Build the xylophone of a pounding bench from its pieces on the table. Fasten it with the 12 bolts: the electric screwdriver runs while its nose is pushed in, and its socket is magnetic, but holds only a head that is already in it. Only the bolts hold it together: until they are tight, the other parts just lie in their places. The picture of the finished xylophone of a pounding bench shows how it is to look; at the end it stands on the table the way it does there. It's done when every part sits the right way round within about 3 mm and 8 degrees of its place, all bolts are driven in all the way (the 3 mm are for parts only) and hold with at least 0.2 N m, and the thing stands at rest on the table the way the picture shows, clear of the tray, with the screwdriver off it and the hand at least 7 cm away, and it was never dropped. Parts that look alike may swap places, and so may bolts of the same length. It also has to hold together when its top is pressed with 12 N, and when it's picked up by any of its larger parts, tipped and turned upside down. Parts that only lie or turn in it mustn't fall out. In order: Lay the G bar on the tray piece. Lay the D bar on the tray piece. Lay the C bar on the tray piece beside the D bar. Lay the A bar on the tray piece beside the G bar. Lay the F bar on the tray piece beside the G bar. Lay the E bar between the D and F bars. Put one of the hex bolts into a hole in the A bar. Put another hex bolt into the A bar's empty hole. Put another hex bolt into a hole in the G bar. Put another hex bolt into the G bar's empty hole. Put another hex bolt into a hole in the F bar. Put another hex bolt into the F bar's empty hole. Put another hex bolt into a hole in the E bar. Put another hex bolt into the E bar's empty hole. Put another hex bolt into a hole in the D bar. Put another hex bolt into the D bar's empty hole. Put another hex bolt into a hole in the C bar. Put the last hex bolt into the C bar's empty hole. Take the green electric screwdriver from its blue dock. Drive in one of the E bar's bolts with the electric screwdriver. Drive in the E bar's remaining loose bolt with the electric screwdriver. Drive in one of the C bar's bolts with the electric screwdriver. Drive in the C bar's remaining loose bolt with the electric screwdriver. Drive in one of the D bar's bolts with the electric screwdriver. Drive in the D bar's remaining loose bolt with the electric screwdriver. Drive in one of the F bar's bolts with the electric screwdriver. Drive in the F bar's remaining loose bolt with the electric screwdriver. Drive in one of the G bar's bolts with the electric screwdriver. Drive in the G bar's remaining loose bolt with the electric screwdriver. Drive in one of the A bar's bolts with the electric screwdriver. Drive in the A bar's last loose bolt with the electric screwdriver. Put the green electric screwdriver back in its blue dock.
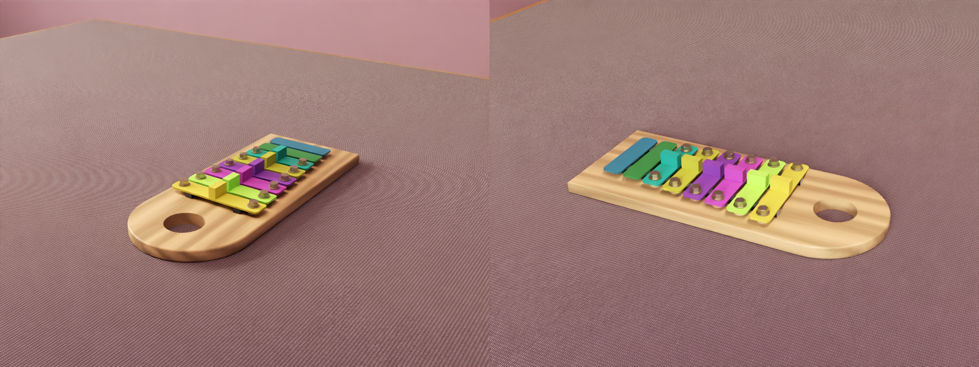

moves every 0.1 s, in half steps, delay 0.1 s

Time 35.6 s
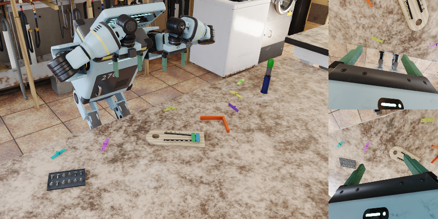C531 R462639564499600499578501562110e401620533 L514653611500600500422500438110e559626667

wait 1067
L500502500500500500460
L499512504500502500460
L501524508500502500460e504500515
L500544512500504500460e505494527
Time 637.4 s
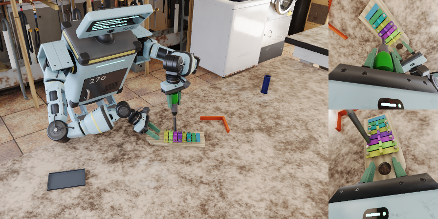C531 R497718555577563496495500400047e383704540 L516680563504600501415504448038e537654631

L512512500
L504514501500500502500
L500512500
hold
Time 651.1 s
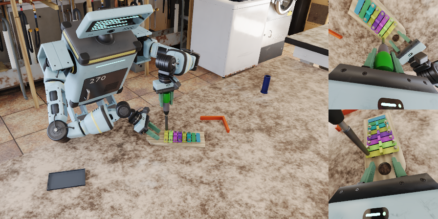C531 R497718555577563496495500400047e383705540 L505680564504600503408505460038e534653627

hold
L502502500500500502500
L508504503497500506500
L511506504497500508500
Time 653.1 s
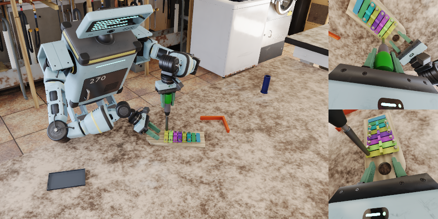C531 R497718555577563496495500400047e383705540 L507681565500600501408500460038e536655630

hold
L502512498
hold
hold
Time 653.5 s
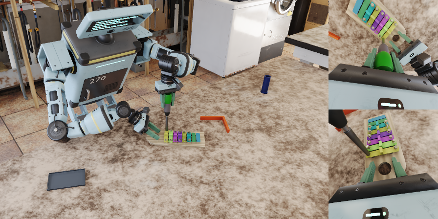C531 R497718555577563496495500400047e383705540 L507682565500600500408500460038e536655630

hold
hold
L502512498
hold
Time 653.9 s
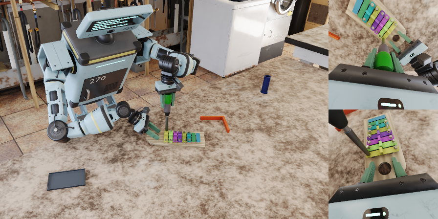C531 R497718555577563496495500400047e383705540 L507682565500600500408500460038e536655630

hold
hold
hold
hold
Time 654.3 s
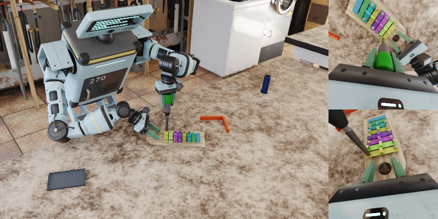C531 R497718555577563496495500400048e383705540 L507682565500600500408500460038e536655630

Le491534494
hold
hold
hold
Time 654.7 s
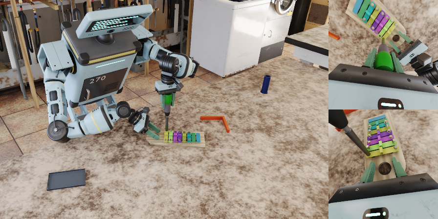C531 R497718555577563496495500400048e383705540 L507682565500600500408500460038e535659629

L500508498
L500504498e503492505
L500494498e505480505
L500484498e507468505
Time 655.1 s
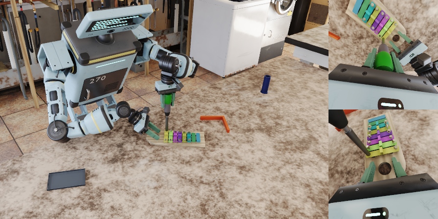C531 R497718555577563496495500400048e383704540 L507681565500600501408500460038e535657629

L501478494e506460501
L501472482e501452494
L502480468e491452484
L501490449e480452474
